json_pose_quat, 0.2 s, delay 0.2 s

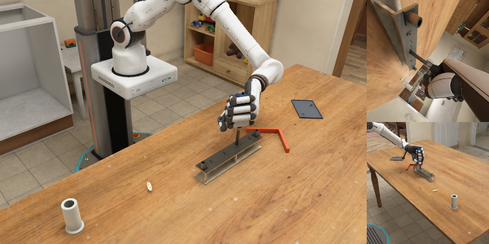R 665 -106 160, -45 -88 -16, 89 -43 -16, 0, tips 49 92 145, 29 59 90, 8 56 91, -14 51 84, -32 49 80. Base. Camera 1228 -779 717, -60 58 -55, 69 73 1
{"arm": {"position": [0.665, -0.106, 0.160], "rotation": [0.292, 0.615, 0.449, -0.579], "gripper": 0.000, "thumb": [0.049, 0.092, 0.145], "index": [0.029, 0.059, 0.090], "middle": [0.008, 0.056, 0.091], "ring": [-0.014, 0.051, 0.084], "little": [-0.032, 0.049, 0.080]}, "base": [0.000, 0.000, 0.000]}

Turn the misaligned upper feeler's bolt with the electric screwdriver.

{"arm": {"position": [0.681, -0.115, 0.160], "rotation": [0.349, 0.569, 0.510, -0.542], "thumb": [0.049, 0.093, 0.145], "index": [0.029, 0.060, 0.087], "middle": [0.007, 0.066, 0.086], "ring": [-0.016, 0.062, 0.080], "little": [-0.031, 0.056, 0.071]}}
